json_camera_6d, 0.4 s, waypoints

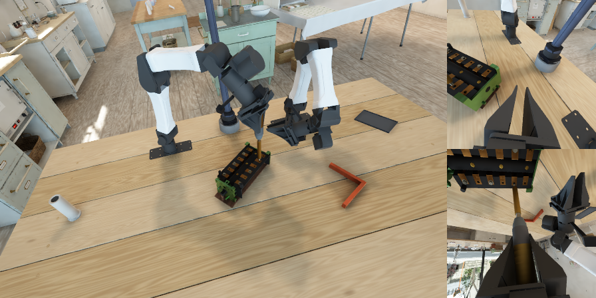R 112 -69 688, 67 67 32, 39 -68 62, 29. L 185 -85 863, -80 23 56, 31 -65 70, 16. Camera 682, -11 -70 -70
{"right": {"position": [0.112, -0.069, 0.688], "rotation": [-0.634, 0.285, 0.718, 0.393, -0.682, 0.617], "gripper": 0.029}, "left": {"position": [0.185, -0.085, 0.863], "rotation": [-0.520, -0.726, -0.449, 0.305, -0.650, 0.696], "gripper": 0.016}}

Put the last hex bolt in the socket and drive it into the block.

{"right": {"position": [0.113, -0.067, 0.689], "rotation": [-0.638, 0.282, 0.717, 0.392, -0.682, 0.617], "gripper": 0.025}, "left": {"position": [0.185, -0.085, 0.863], "rotation": [-0.520, -0.726, -0.449, 0.305, -0.649, 0.697], "gripper": 0.016}}
